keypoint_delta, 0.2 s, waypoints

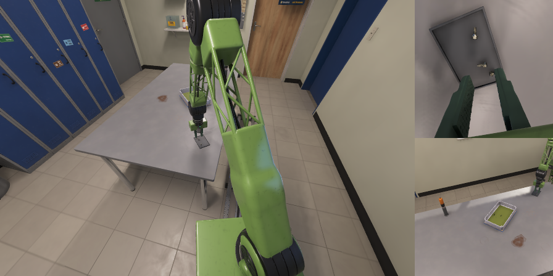R -60 708 700, 0 100 1, -94 0 -35, 30. Base. Head -4 46. Camera 745, 0 72 70, 100 0 0

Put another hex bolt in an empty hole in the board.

R501501498501501497501500497 B500500500
